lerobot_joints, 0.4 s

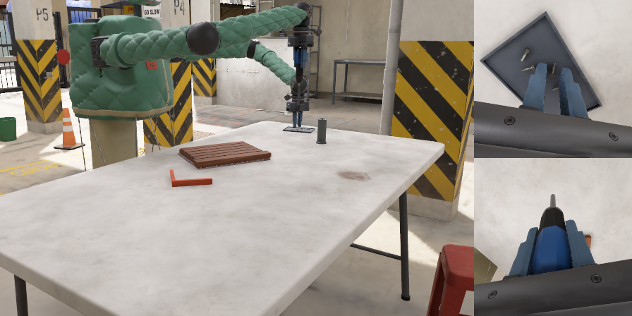R joints 96 16 -80 84 -86 101 9, 820 96 355, 0 1 -100, 87 -50 0, 31. L joints 93 67 -113 107 85 -71 -3, 706 450 26, 0 0 -100, 68 73 -1, 17. Torso joints 618. Base. Camera 1387 -1719 470, -41 87 -27, 90 43 0
{"right_j1.pos": 95.8, "right_j2.pos": 15.7, "right_j3.pos": -80.3, "right_j4.pos": 83.9, "right_j5.pos": -85.7, "right_j6.pos": 101.1, "right_j7.pos": 8.9, "right_grip.pos": 28, "left_j1.pos": 93.4, "left_j2.pos": 66.8, "left_j3.pos": -112.5, "left_j4.pos": 107.0, "left_j5.pos": 85.3, "left_j6.pos": -70.8, "left_j7.pos": -2.5, "left_grip.pos": 15, "t1.pos": 618.1, "forward.pos": 0.0, "left.pos": 0.0, "turn_left.pos": 0.0}

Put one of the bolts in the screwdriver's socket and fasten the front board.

{"right_j1.pos": 95.9, "right_j2.pos": 15.7, "right_j3.pos": -80.3, "right_j4.pos": 83.8, "right_j5.pos": -85.7, "right_j6.pos": 101.2, "right_j7.pos": 8.8, "right_grip.pos": 0, "left_j1.pos": 93.6, "left_j2.pos": 67.7, "left_j3.pos": -112.4, "left_j4.pos": 107.5, "left_j5.pos": 85.3, "left_j6.pos": -71.2, "left_j7.pos": -2.9, "left_grip.pos": 16, "t1.pos": 618.2, "forward.pos": 0.0, "left.pos": -0.1, "turn_left.pos": 0.0}
